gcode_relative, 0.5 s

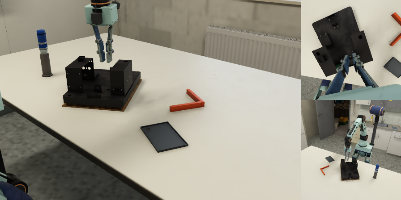R 498 -67 171, 5 2 -100, 45 -89 1, 15. Base. Camera -203 -953 514, 66 62 -42, 69 -73 0

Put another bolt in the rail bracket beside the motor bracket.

G91 G1 X4.6 Y15.0 Z-23.4 A-1.0 B2.6 C18.9 S11.7
